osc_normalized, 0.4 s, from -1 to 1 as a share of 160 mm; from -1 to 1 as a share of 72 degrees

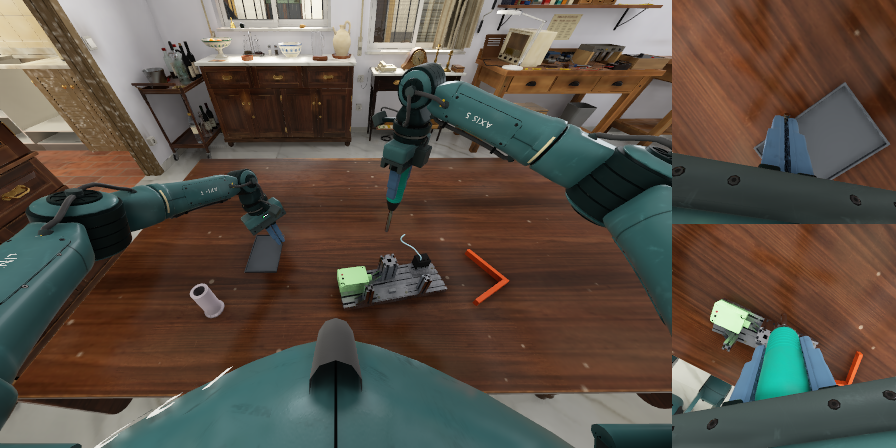R 537 -142 267, 0 1 -100, 76 -65 -1, 36. L 569 176 52, -10 -30 -95, -64 75 -17, 2. Base. Head 0 45. Camera 111 0 578, 71 0 -71, 0 -100 0

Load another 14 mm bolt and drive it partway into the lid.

[0.184, 0.397, -0.057, -0.002, -0.002, -0.141, 0.99, 0.013, -0.579, 0.054, -0.341, 0.163, 0.282, 1.00, 0.000, 0.000, 0.000, 0.000, 0.000]
